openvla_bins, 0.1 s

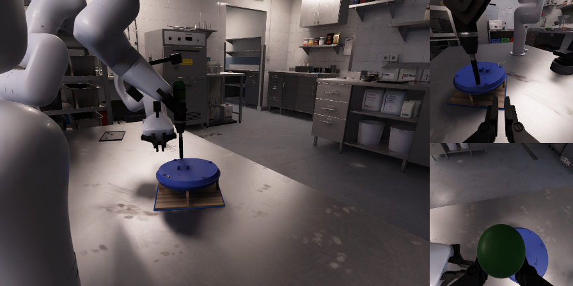R -107 -98 700, 65 59 48, 38 29 -88, 33. L -173 3 815, 22 51 -83, -97 6 -22, 10. Camera 343, 1 -95 -30

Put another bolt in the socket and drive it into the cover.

128 128 128 128 128 128 0 128 128 128 128 128 128 29
